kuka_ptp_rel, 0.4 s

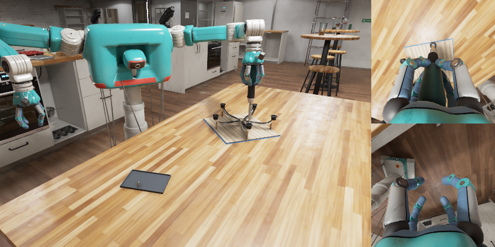R joints 51 99 -65 119 -88 70 -18, 347 -460 150, 0 -1 -100, -63 -78 1, 50, tips 0 -31 123, 31 0 123, 0 32 123, -31 0 123. L joints 78 67 -64 77 -88 86 -36, 571 381 261, 17 -5 -98, 43 -89 12, 24, tips 0 16 123, 15 0 122, 0 -22 122, -22 0 122. Torso joints 443. Base. Camera 1336 -286 512, -83 39 -41, 43 90 0

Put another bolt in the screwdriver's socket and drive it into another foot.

R: GRIP(49.7)
L: PTP_REL {A1 -0.88, A2 -0.47, A3 -0.27, A4 -0.13, A5 -0.50, A6 -1.07, A7 0.02}
L: GRIP(9.4)
L: SET_thumb({thumb_x 0.0, thumb_y 0.0, thumb_z -0.9})
L: SET_index({index_x 0.0, index_y 0.0, index_z -1.0})
L: SET_middle({middle_x 0.0, middle_y 0.0, middle_z -1.0})
